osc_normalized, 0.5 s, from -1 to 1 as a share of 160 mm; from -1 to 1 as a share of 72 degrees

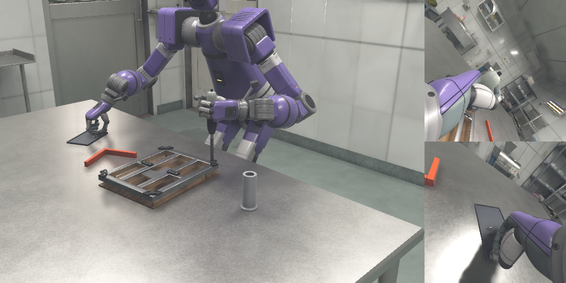R 467 -272 -1, 0 0 -100, 97 -26 0, 0, tips 17 40 106, 19 54 107, 7 43 74, -10 41 66. L 432 262 233, 30 -95 5, -95 -31 -4, 0, tips 35 -65 103, 20 -39 67, 6 -38 66, -10 -35 60. Base. Camera 1412 1287 636, -67 -65 -35, -69 72 -1

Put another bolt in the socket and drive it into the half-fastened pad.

[0.000, 0.000, 0.000, 0.000, 0.000, 0.000, 1.00, 0.000, 0.004, -0.003, 0.000, 0.000, 0.000, 0.000, -0.001, -0.007, 0.000, 0.000, -0.007, 0.000, 0.000, 0.000, 0.000, 0.000, 0.000, 1.00, 0.000, 0.000, 0.000, 0.009, 0.000, 0.000, 0.000, 0.000, 0.000, 0.000, 0.000, 0.000, 0.000, 0.000, 0.000]
